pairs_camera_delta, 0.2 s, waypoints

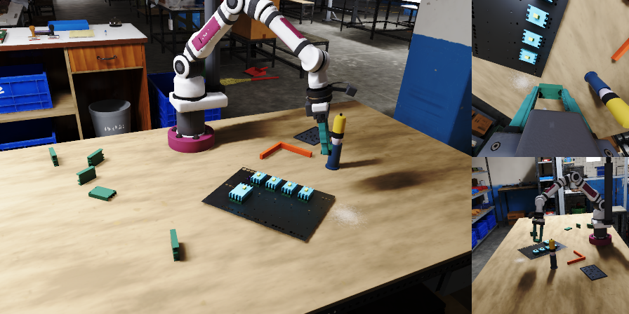R 255 -31 1081, 21 89 41, 27 -45 85, 47. Camera 621, 2 -88 -47

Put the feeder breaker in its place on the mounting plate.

position x=-12 y=+90 z=-24 rotation rx=-1.5 ry=+10.8 rz=+5.2 grip=-10
